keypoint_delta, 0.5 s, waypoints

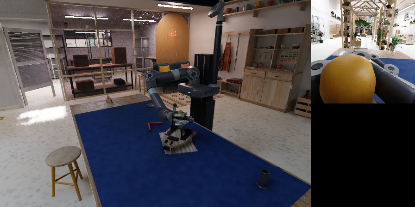R 198 471 986, 49 -18 -85, -87 -1 -50, 0, tips 0 -17 175, 30 -42 62, 0 -1 172, -30 -40 63. Base. Camera 690, -1 33 94, 100 2 0

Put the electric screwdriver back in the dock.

R499494501498501499498502499t500533485i500554463m500490355r500552460 B500500500
